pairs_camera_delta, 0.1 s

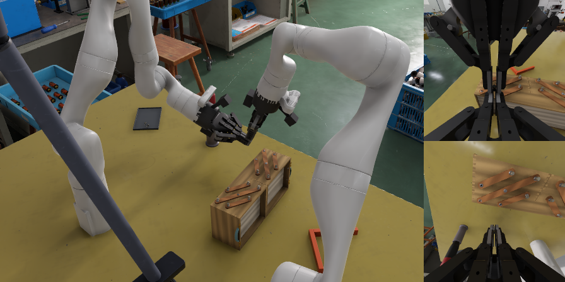R 114 -27 1254, -26 69 67, -39 56 -73, 6. L 90 -9 1280, 85 53 -4, -38 56 -73, 3. Camera 945, -4 -80 -60

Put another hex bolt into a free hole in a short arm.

R: position x=+0 y=+0 z=+0 grip=-2 | L: position x=+0 y=+0 z=+0 grip=+24
